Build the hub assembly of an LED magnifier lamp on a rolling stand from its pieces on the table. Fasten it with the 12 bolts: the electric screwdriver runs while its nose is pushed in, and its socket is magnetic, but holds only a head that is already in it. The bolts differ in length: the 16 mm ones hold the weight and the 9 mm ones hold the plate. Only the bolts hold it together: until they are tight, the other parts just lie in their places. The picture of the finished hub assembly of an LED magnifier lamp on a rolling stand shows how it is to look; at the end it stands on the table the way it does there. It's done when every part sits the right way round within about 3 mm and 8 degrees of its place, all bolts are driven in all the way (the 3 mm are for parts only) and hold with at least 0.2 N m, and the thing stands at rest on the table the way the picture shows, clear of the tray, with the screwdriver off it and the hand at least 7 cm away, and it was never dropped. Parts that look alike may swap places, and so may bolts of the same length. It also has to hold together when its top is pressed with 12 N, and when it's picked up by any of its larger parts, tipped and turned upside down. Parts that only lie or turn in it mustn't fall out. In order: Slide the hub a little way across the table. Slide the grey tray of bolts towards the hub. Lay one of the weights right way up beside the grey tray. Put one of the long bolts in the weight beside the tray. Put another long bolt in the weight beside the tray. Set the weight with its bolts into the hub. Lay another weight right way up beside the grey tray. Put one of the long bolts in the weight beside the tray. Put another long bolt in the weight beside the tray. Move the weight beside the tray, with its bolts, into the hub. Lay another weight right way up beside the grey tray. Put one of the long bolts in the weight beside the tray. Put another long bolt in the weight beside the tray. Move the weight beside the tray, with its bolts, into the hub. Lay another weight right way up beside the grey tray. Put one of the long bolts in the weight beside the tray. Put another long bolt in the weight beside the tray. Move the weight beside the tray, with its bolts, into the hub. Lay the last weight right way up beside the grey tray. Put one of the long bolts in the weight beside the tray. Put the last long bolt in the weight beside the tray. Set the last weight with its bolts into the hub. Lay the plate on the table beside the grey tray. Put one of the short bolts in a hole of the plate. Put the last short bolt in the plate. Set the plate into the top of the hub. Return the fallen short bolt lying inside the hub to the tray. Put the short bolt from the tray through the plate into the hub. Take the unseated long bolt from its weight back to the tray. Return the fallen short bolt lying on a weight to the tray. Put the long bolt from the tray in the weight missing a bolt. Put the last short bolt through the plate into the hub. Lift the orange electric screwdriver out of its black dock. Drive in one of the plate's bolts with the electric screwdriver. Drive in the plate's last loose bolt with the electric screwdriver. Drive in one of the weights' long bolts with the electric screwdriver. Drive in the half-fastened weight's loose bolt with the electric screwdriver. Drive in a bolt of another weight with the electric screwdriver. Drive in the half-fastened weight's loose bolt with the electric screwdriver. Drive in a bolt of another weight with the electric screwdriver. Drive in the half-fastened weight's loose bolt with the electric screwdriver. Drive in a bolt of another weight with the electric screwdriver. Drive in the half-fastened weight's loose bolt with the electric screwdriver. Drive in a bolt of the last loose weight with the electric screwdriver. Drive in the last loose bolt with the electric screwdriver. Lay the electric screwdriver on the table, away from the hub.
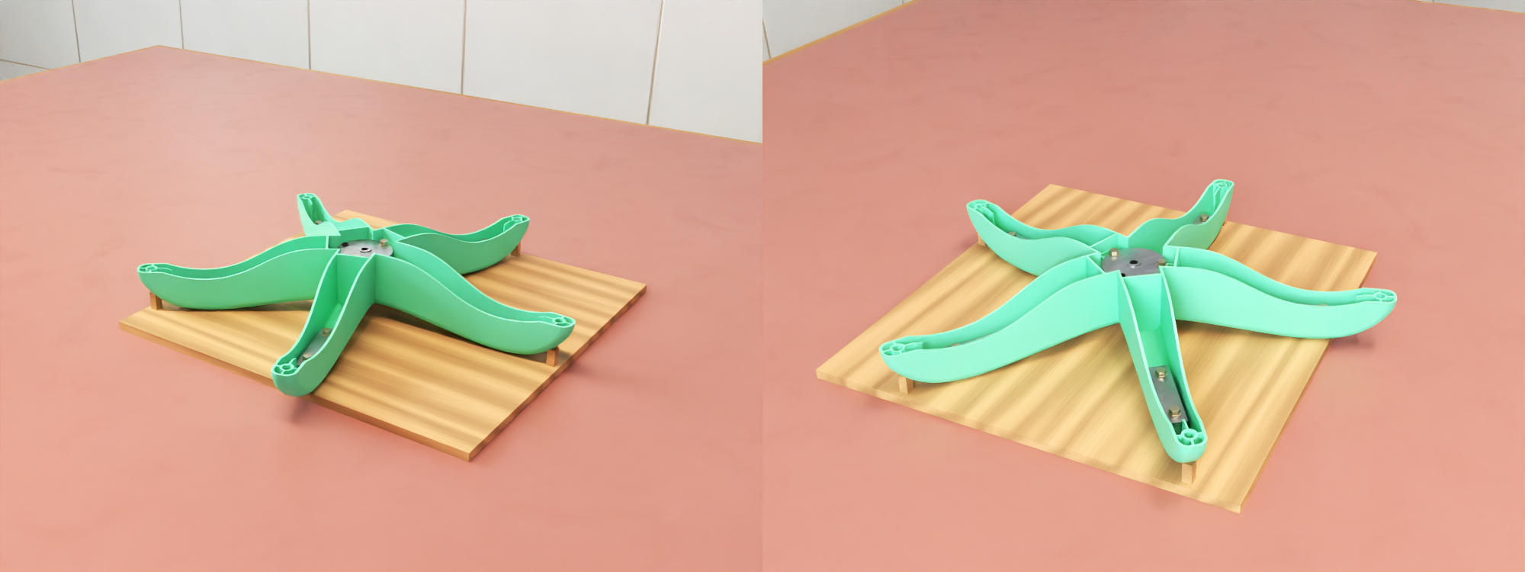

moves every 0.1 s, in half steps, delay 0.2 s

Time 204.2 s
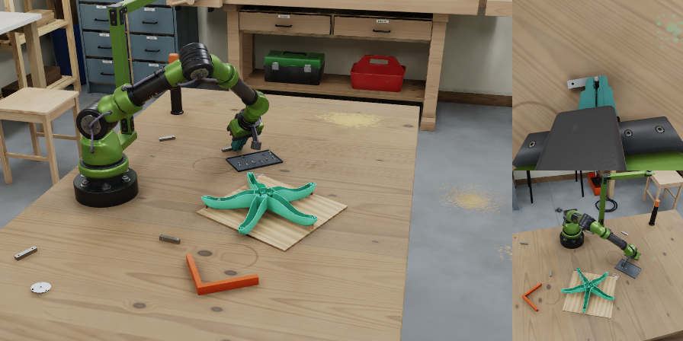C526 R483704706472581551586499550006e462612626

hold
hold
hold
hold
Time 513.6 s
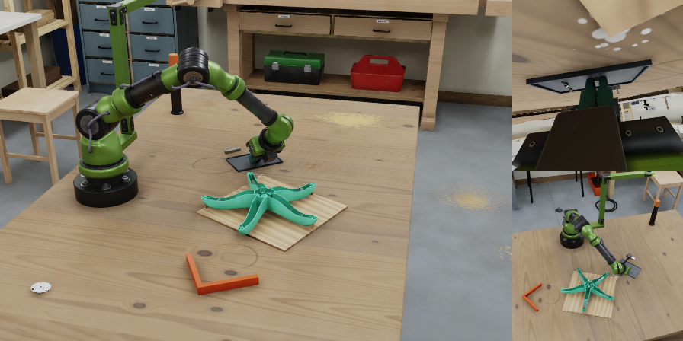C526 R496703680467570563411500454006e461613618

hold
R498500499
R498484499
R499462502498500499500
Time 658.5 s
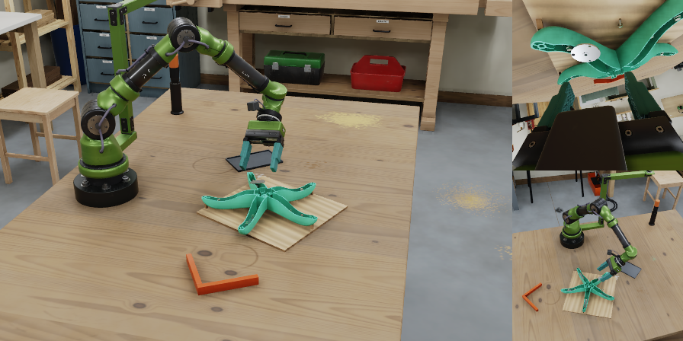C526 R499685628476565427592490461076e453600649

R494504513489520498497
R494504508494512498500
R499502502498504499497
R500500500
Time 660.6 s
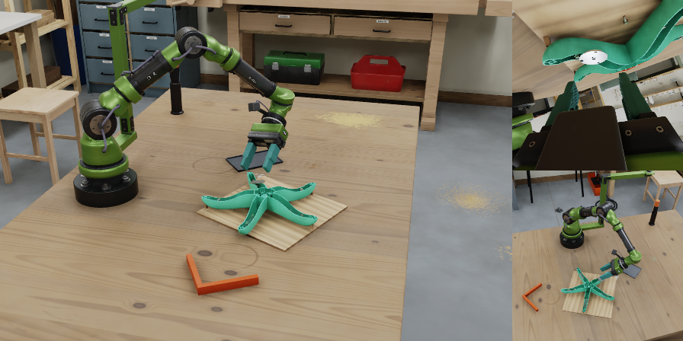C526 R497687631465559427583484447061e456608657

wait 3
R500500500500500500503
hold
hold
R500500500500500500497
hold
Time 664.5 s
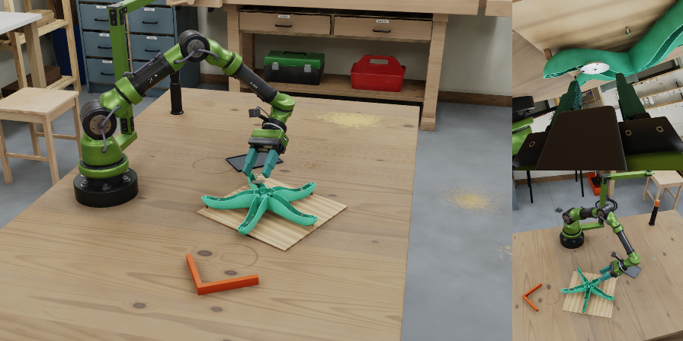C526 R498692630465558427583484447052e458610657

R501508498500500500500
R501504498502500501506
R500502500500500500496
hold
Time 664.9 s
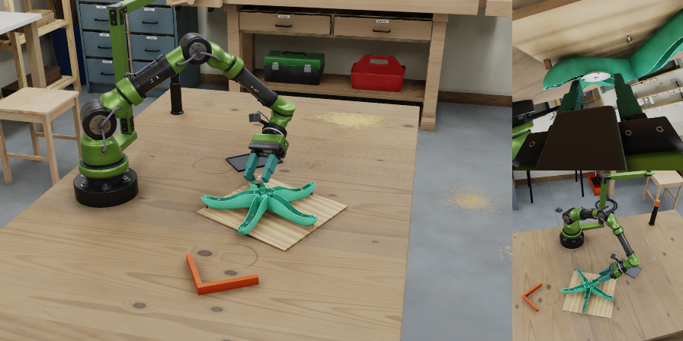C526 R498694629465558427583483447047e459611657

R500500500500500500496
hold
R502500501
R502500501500500500496
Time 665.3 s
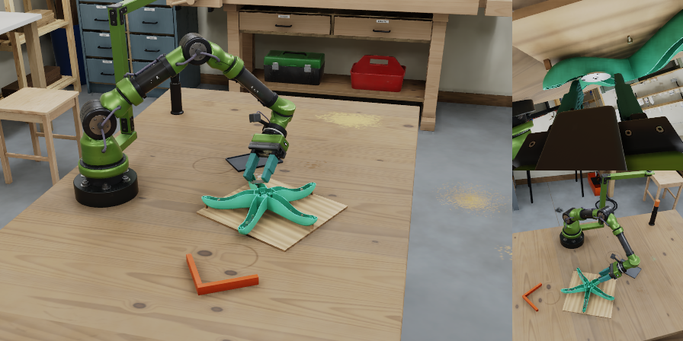C526 R498694629464558427583483447043e459612657

hold
R500500500500500500496
hold
R500500500501500498496
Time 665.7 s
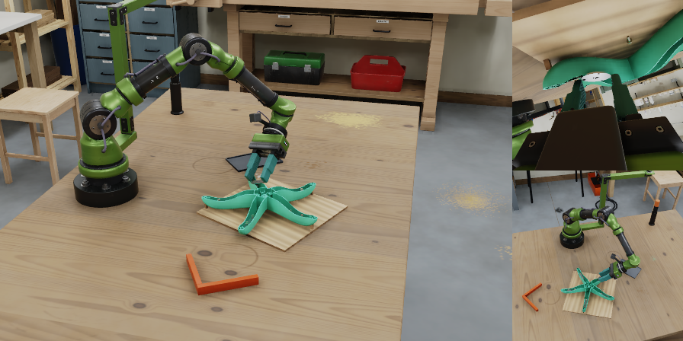C526 R498694629464558427583483447040e459612657

R500500500501500498505
R500500500500500500500
hold
hold
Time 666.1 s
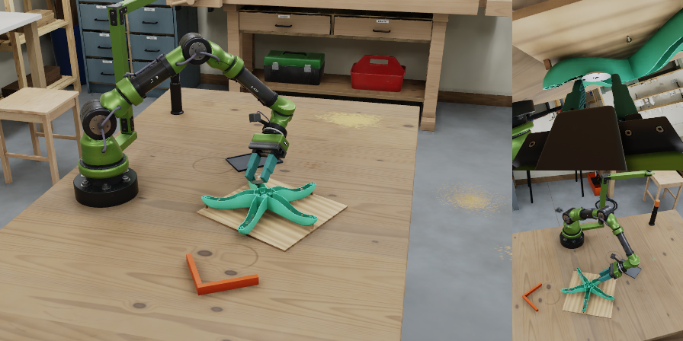C526 R498694629465559427583483447040e459611656

hold
Re493502522
hold
hold
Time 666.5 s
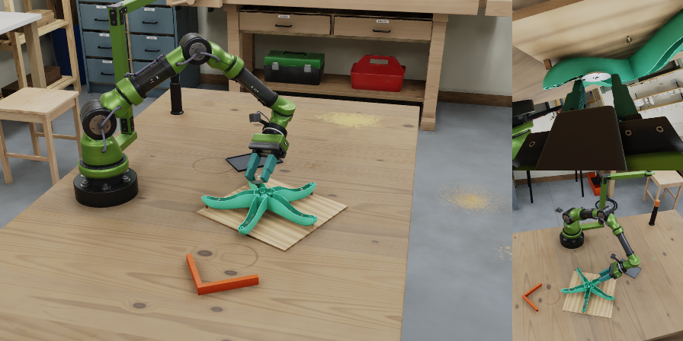C526 R498694629465558427583483447040e459611657

hold
hold
hold
hold
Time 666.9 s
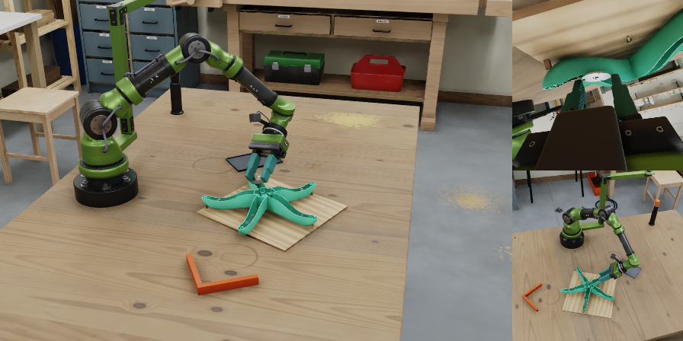C526 R498694629465558427583483447040e458612659

hold
hold
hold
hold
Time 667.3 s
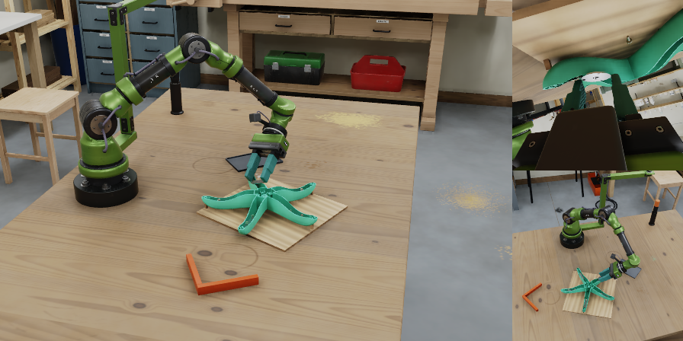C526 R498694629465558427583483447040e458612659

hold
hold
hold
hold
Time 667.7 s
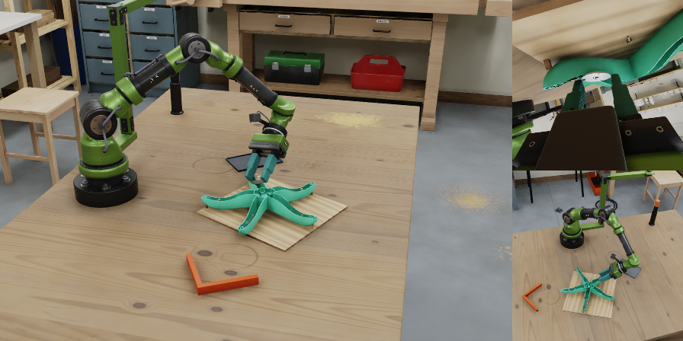C526 R498694629465558427583483447040e458612659

hold
hold
hold
hold
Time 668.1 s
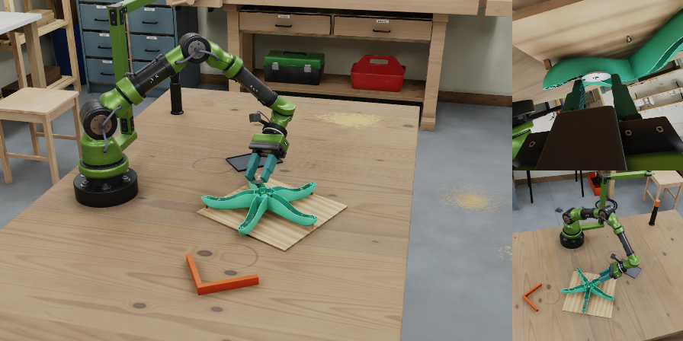C526 R498694629465558427583483447040e458612659

hold
hold
hold
hold
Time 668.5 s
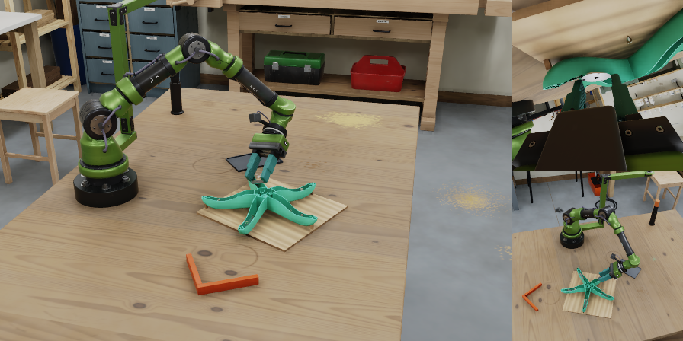C526 R498694629465558427583483447040e458612659

hold
hold
hold
hold
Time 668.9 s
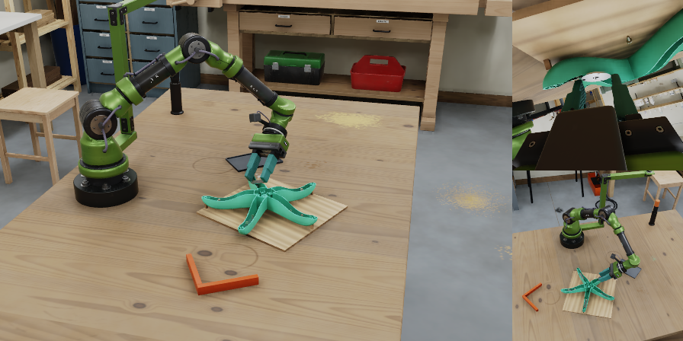C526 R498694629465558427583483447040e458612659

hold
hold
hold
hold
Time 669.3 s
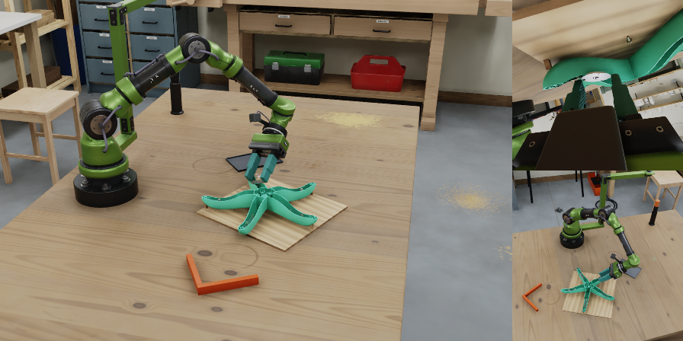C526 R498694629465558427583483447040e458612659

hold
hold
hold
hold
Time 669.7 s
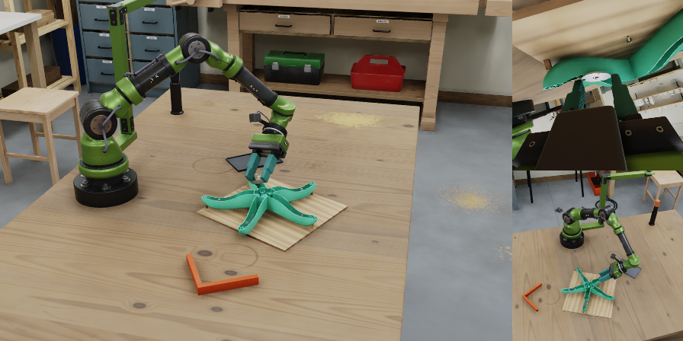C526 R498694629465558427583483447040e458612659

hold
hold
hold
hold
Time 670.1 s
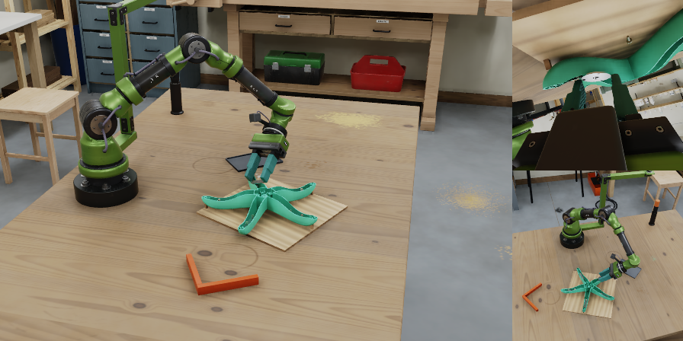C526 R498694629465558427583483447040e458612659

hold
hold
R499492502
R498482503
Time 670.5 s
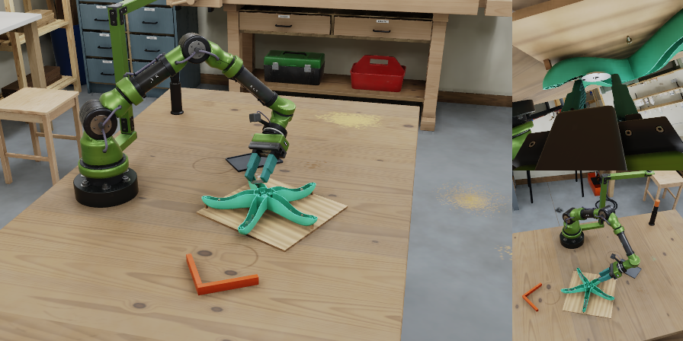C526 R498694629465558427583483447040e458612659

R500470500
R502464494502500501500
R504472479508502506500
R506482463515506510500
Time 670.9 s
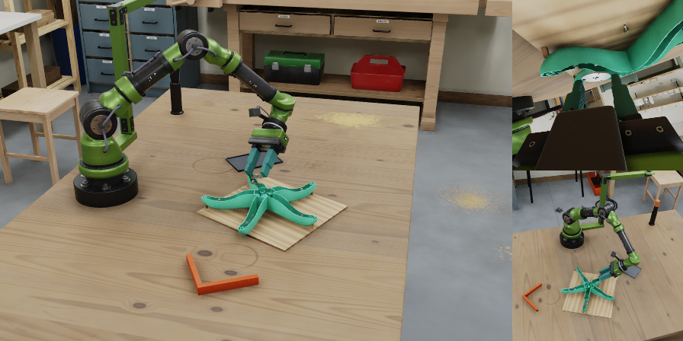C526 R498688629465559427583484447040e456608659

R508490455518508512500
R508496452522510514500
R506498451522510514500
R506498451522508514500
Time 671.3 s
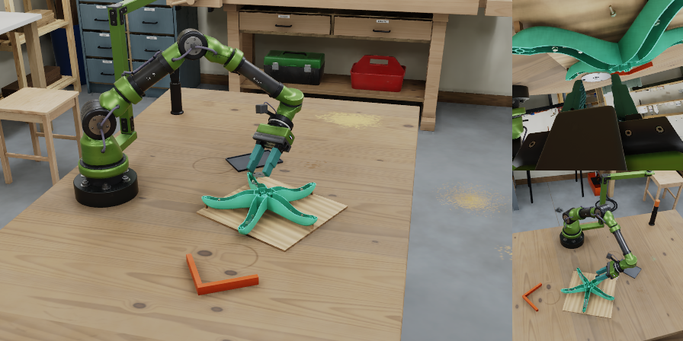C526 R499685620455564438581499441040e459608651

R508498452522508514500
R509498453523508513500
R508498460519506511500
R505498467515506510500
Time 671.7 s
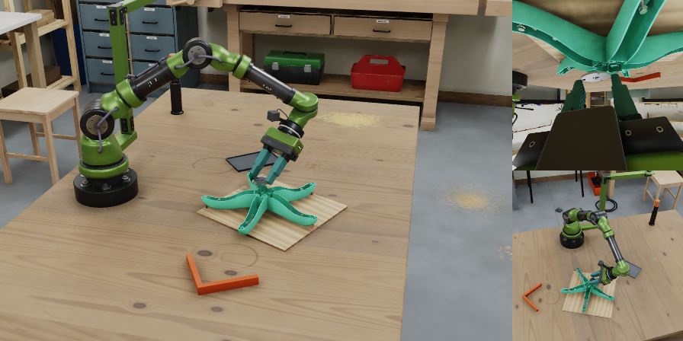C526 R501685611445568451576516437040e462611644

R503500481
R500500493502500501500
hold
R500500500500500500500
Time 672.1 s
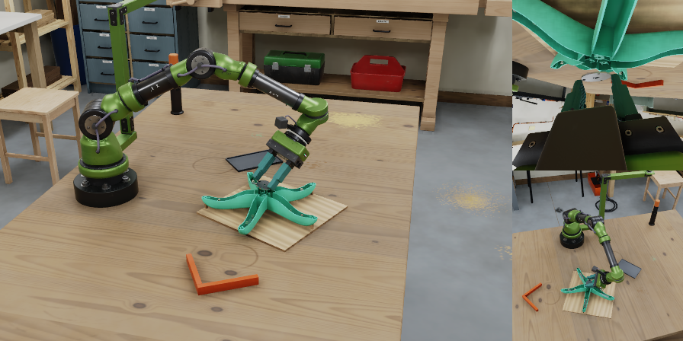C526 R502685605440569459573526437040e465616638

hold
R500500500
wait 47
R500504500
R500514500499500502500
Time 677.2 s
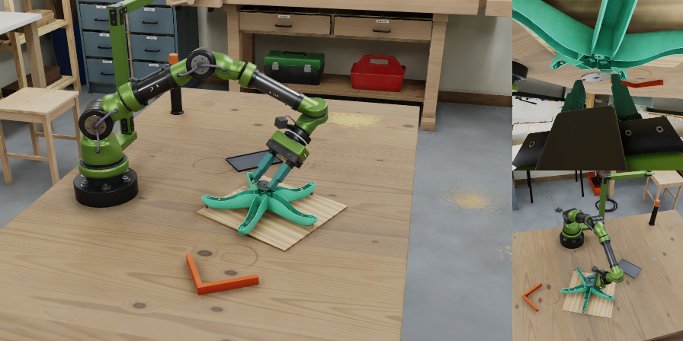C526 R502685605440569459573526437040e465616638

R500520500
R500518500
R501512498
R501508498
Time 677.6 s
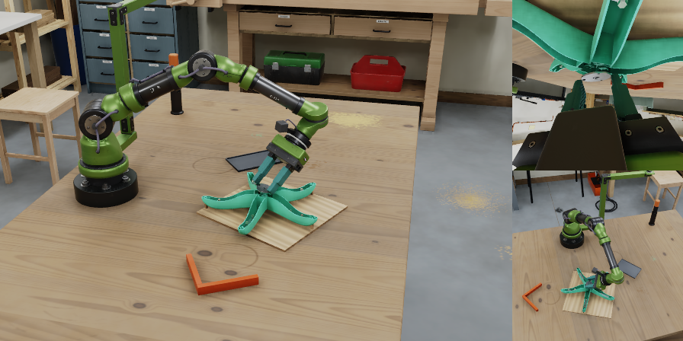C526 R502688605439568458573526437040e466618638

R503506499
R502504501
R500504500
R500504500
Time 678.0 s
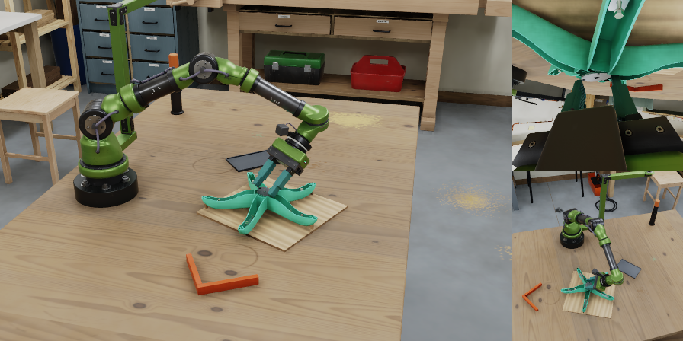C526 R502690605439568459573526437040e466619637

R500504500
R500506500
hold
hold
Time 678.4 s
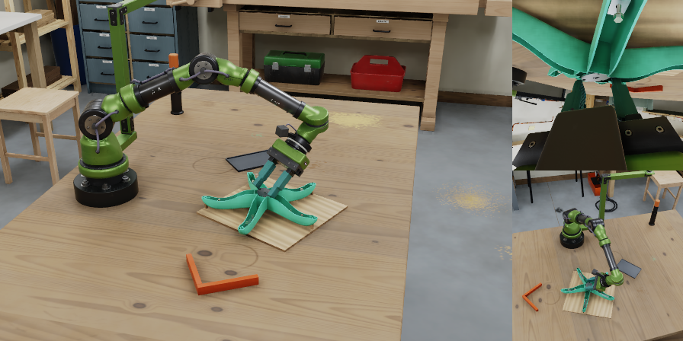C526 R502690605439568458573526436040e467619637

hold
hold
hold
Re502504508
